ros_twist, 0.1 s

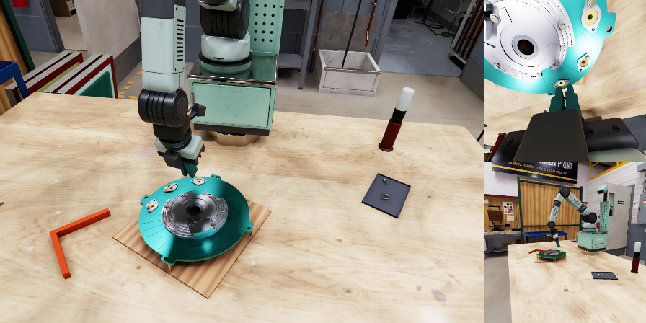R 347 -70 102, -30 7 -95, -23 -97 0, 8. Camera 916 107 600, -78 -6 -62, -11 99 3

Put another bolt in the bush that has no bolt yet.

twist: {linear: {x: -0.013, y: -0.008, z: -0.074}, angular: {x: 0.03, y: 0.18, z: -0.10}}
gripper: {position: 0.000}
